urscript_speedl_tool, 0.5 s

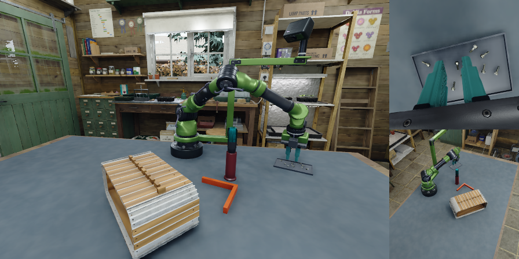R 437 326 741, 15 96 22, 82 0 -58, 24. Camera 366, 0 26 97, 100 0 0

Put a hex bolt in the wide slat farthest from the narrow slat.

speedl(in_tool([0.005, 0.007, 0.006, 0.00, 0.03, 0.01]), a=5)
rq_move(220)
